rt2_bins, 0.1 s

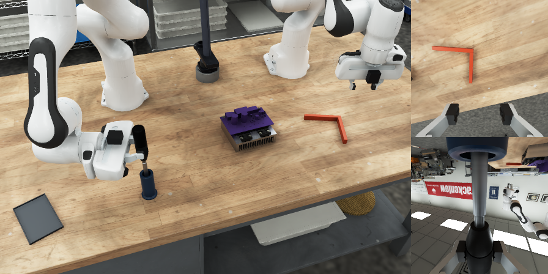R 548 -369 191, 33 94 2, -94 33 0, 33. L 481 382 192, 0 0 -100, 31 95 1, 56. Camera 1307 -427 917, -70 22 -68, 30 95 0

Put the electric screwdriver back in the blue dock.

0 129 128 122 128 128 128 254 128 128 128 128 128 128 75
